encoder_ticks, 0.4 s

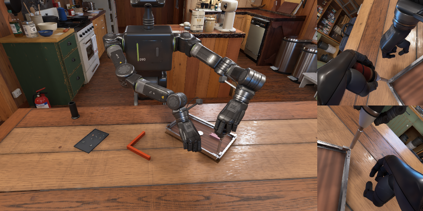R joints 78 -16 -80 37 50 -53 39, 620 180 58, -3 7 -100, 93 36 0, 4, tips 18 33 106, 18 61 107, 7 43 74, -10 41 66, -22 39 60. L joints 78 35 -48 54 81 -80 -40, 648 285 174, -3 3 -100, -63 78 4, 26, tips 15 -25 124, 23 -65 125, 6 -66 125, -10 -44 56, -22 -42 51. Torso joints 250. Base. Camera 1194 1 658, -84 5 -54, 5 100 0
2935,1866,1142,2465,2620,1448,2493,4,18,33,106,18,61,107,7,43,74,-10,41,66,-22,39,60,2937,2442,1499,2657,2972,1142,1588,26,15,-25,124,23,-65,125,6,-66,125,-10,-44,56,-22,-42,51,250,0,0,2048

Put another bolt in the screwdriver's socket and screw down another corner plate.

2935,1866,1142,2465,2620,1448,2494,3,18,33,107,18,61,108,7,43,73,-10,41,67,-21,39,59,2925,2444,1499,2667,2970,1150,1592,11,17,-54,113,22,-54,122,6,-55,121,-10,-44,56,-21,-42,51,250,0,0,2048
